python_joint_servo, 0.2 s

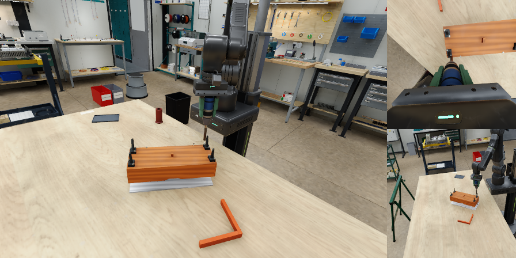R joints -39 19 116 0 46 -18, 345 147 265, 0 0 -100, 83 -56 0, 36. Torso joints 533. Base. Camera 857 570 552, -64 -61 -48, -71 70 7
arm.servo_j([-0.677, 0.328, 2.017, 0.003, 0.800, -0.307])
arm.gripper.move(0.036)
torso.move(0.533)
base.move(0.000, 0.000, 0.000)

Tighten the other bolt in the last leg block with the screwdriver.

arm.servo_j([-0.679, 0.342, 2.023, 0.003, 0.780, -0.307])
arm.gripper.move(0.026)
